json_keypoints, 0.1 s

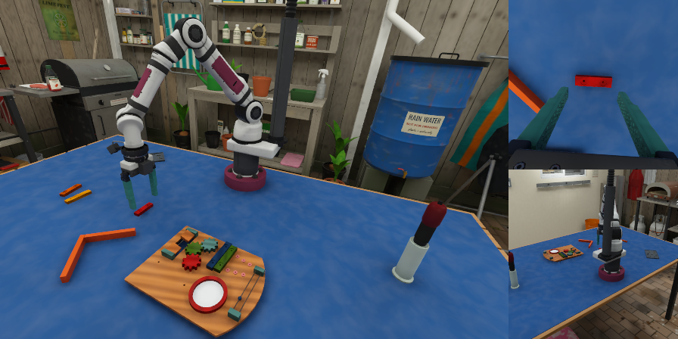R 324 -210 50, 0 1 -100, -100 8 0, 73. Camera 786 292 485, -85 -28 -46, -34 94 7
{"arm": {"points": [324.1, -211.1, 170.1, 370.3, -213.7, 50.1, 277.9, -205.9, 50.2]}}

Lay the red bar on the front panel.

{"arm": {"points": [323.3, -217.3, 158.1, 369.9, -219.3, 38.2, 277.2, -214.8, 38.0]}}
